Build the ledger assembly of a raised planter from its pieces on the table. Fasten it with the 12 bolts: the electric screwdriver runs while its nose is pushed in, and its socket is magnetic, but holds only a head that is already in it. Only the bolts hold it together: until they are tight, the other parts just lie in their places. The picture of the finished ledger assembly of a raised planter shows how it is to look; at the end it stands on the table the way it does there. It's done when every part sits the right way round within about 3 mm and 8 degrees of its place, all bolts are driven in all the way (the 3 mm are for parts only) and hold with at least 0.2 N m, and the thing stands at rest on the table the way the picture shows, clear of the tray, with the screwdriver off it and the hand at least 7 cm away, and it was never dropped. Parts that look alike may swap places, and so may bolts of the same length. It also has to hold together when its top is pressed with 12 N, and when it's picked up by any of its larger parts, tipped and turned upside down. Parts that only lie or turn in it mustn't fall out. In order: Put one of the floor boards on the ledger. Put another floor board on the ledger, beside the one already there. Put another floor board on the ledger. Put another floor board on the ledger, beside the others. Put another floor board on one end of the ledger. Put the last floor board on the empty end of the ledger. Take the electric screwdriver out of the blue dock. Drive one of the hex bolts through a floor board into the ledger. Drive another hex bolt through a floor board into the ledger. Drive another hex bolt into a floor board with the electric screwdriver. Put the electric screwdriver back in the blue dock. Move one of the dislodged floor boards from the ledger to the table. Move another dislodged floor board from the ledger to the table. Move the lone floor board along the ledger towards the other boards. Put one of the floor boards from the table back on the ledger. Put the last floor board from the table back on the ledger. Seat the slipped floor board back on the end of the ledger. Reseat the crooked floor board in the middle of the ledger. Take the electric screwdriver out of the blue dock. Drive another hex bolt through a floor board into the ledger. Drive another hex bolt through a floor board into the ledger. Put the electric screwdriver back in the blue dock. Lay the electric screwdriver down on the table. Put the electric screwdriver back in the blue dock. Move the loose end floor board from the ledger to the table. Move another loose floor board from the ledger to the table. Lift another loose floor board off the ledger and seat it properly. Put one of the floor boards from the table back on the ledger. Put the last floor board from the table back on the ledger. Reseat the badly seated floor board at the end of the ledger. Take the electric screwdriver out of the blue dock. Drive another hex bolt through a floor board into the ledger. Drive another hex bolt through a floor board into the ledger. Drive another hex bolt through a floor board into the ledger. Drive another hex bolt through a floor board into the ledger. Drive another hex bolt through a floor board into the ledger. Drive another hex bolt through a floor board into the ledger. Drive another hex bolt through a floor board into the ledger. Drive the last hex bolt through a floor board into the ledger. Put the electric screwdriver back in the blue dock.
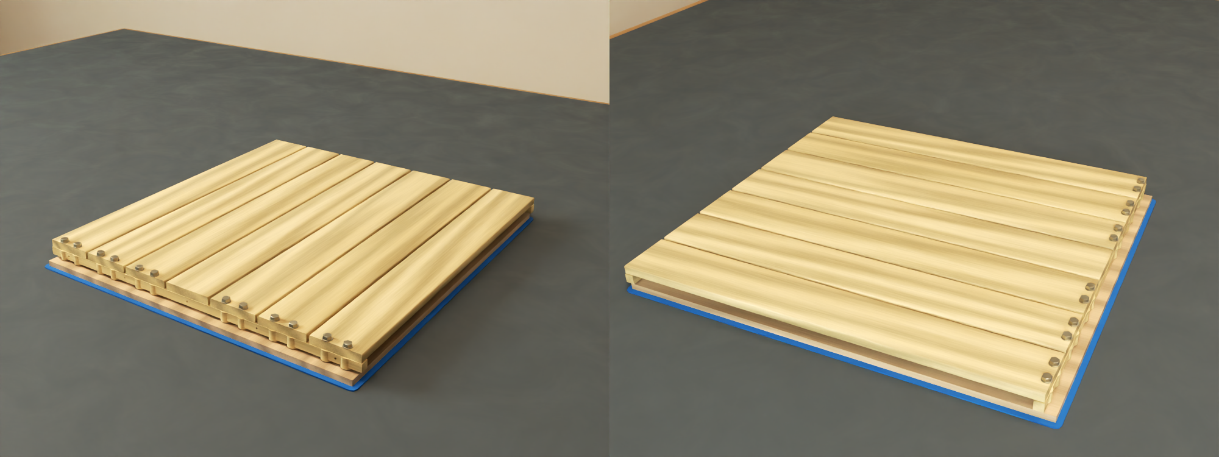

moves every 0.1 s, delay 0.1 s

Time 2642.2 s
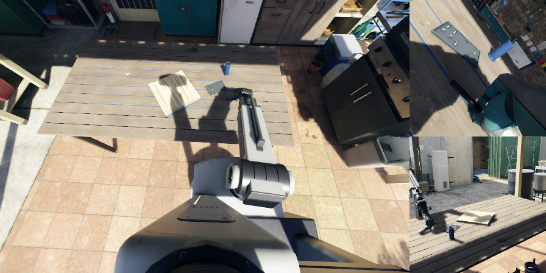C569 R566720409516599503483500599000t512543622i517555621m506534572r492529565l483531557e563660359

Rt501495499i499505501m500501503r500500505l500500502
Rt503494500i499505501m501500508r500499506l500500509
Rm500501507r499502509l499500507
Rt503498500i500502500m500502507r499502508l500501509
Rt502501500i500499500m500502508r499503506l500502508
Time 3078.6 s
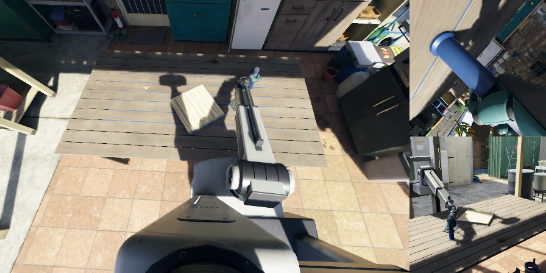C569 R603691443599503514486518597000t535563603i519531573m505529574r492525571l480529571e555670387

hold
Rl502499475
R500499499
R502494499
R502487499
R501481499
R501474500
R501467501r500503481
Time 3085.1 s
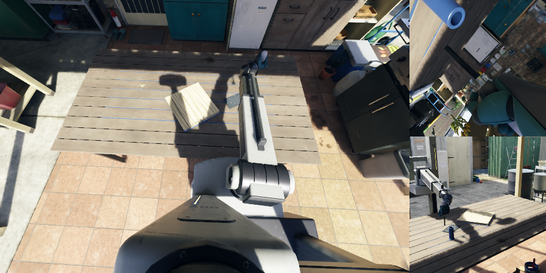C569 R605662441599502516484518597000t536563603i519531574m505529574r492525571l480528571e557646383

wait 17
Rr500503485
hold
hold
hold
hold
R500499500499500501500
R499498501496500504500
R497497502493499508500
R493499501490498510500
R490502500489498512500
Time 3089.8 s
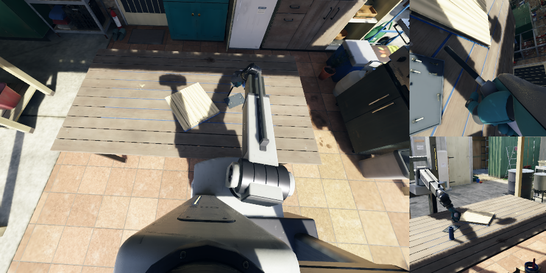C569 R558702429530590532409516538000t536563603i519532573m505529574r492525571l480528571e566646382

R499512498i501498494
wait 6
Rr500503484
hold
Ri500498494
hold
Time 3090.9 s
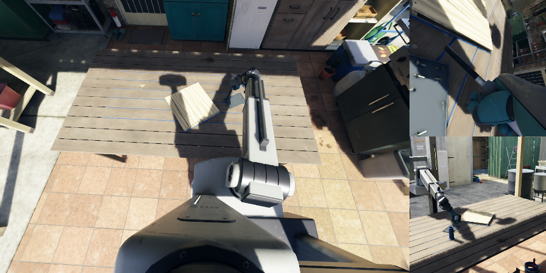C569 R557706428525591532408513536000t536563603i519531574m505529574r492525571l480528571e567649382

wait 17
Rl503500475
Ri501498495
hold
hold
Rl502500475
hold
hold
Rl502499475
hold
hold
hold
Ri500498494
hold
R499494502499498497500
R498486504498496492500
R497482505498494488500i500499494r499503484
R497484507498493485500
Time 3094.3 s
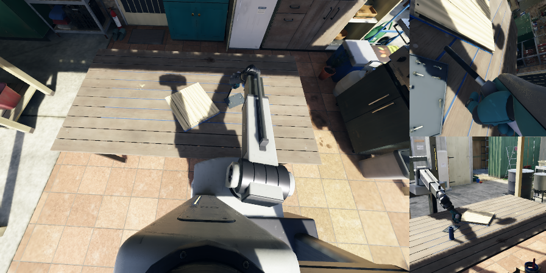C569 R557702430533589532408523531000t536563603i519531573m505529574r492525570l480528571e563644384

R497488508497492483500
R498490508496492483500
R499492507497492483500
R498495506497492484500
R497499505497492484500
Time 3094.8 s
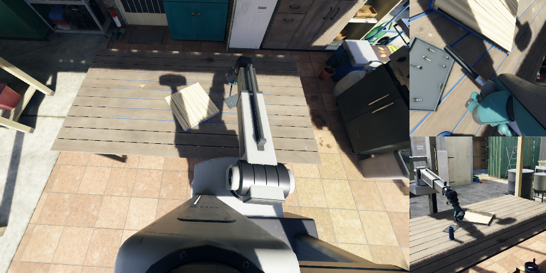C569 R556697434556575535417555513000t536563603i519531573m505529574r491525570l480528571e551638391

R497502505497492483500
R497505504497492483500i501499495
R497508504497492484500
R496511503497492484500r500503484
R496514503497492484500
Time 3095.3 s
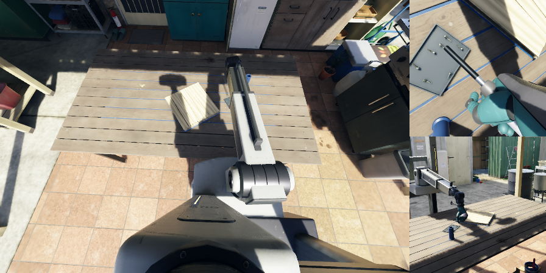C569 R555700436570559541436576500000t536563603i519532573m505529574r492525570l480528571e538643395

R496518502497492484500
R495523502497493484500
R495523501498495488500
R497521500498497493500i500498495
R499514499499498497500
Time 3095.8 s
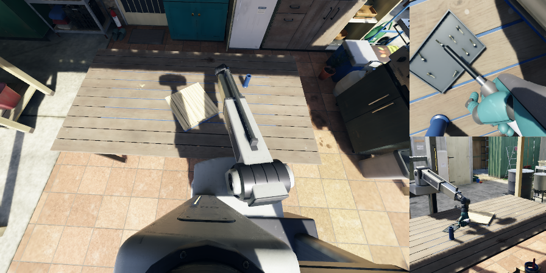C569 R553711437578542547457590490000t536563603i519532573m505529574r492525570l480528571e527657396

hold
hold
hold
hold
hold
hold
hold
hold
hold
hold
Ri501499495
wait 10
R502500500500500501500
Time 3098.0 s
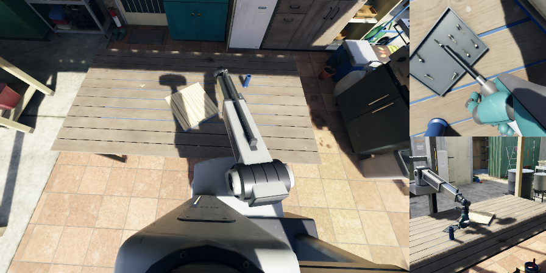C569 R553712437578542547458590490000t536563603i519532573m505529574r492525570l480528571e527658396

R503502500
R504504500
R504504499500501502500
R504504499
R504504499
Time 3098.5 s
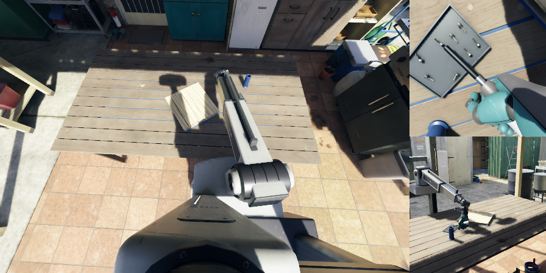C569 R554714437577543547456590490000t536563603i519532573m505529574r492525570l480528571e529659395

hold
R502501500
R501501500
R501502500i500498496
R500502500
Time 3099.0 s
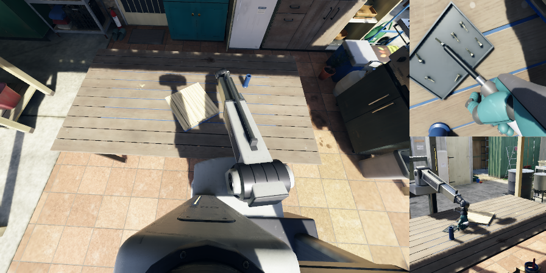C569 R555716436577543547456590490000t536563603i519531574m505529574r492525570l480528571e529661395

hold
R501499500
R501499500
hold
hold
hold
hold
Ri501499495
hold
hold
Rr499503484
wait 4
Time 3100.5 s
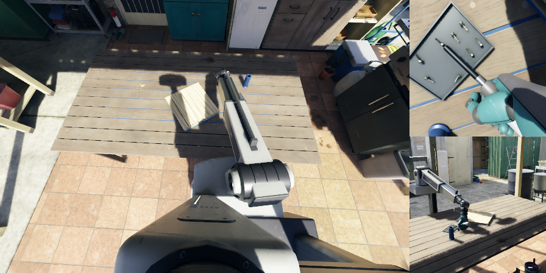C569 R555716436577543547456589490000t536563603i519532574m505529574r492525570l480528571e529661395

hold
Rr500503484
hold
hold
hold
hold
hold
hold
Ri500499495
hold
hold
hold
hold
hold
hold
hold
Ri501499496
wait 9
R500500499
R500501498500499501500
R501501497
R502500497
R503500496
R503500496500500500500
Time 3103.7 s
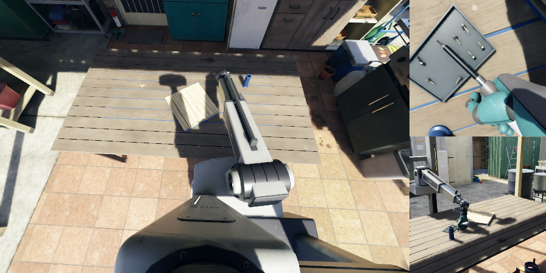C569 R555716435577543547456589490000t536563603i519532573m505529574r492525570l480528571e530661394

R503499495
R504499494
hold
Ri500498496
R501499500
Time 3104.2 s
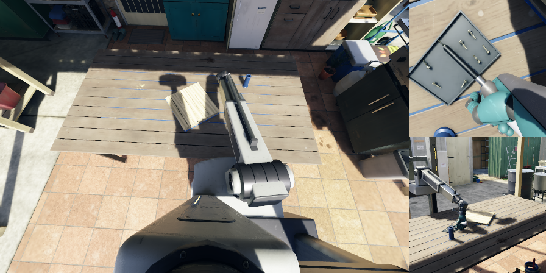C569 R557716433577543547457589490000t536563603i519532574m505529574r492525570l480528571e531661392

hold
hold
R500500500
hold
hold
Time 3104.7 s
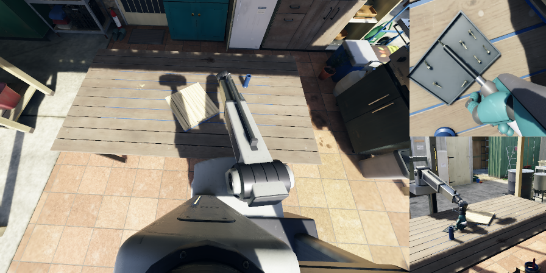C569 R557716432577543547457589490000t536563603i519531574m505529574r492525570l480528571e531661392

hold
hold
hold
Ri501499495
Rr499503484
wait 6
Rr500503484
R501499500
R505500499500503501500i500499496
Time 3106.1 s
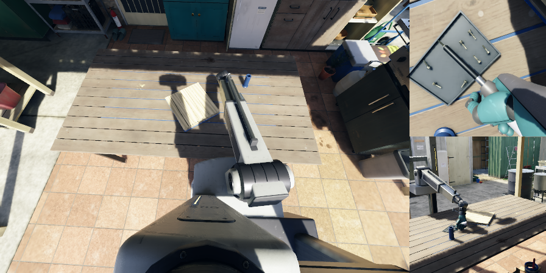C569 R557716432577543547457589490000t536563603i519531573m505529574r492525570l480528571e531661392

R508500498500506500500
R507498498502506496500
R504495499504505491500
R502494499505505489500
R503495498506505489500
